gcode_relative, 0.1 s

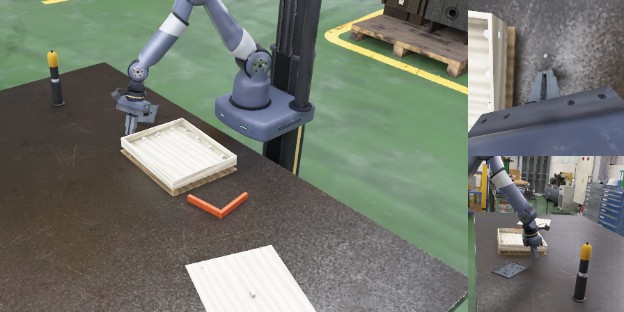R 529 -130 20, 27 10 -96, 34 -94 0, 6. Base. Camera 1514 1369 1062, -60 -59 -54, -73 68 5

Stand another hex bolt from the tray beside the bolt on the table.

G91 G1 X0.0 Y-0.3 Z-1.1 A0.0 B0.0 C0.0 S3.5
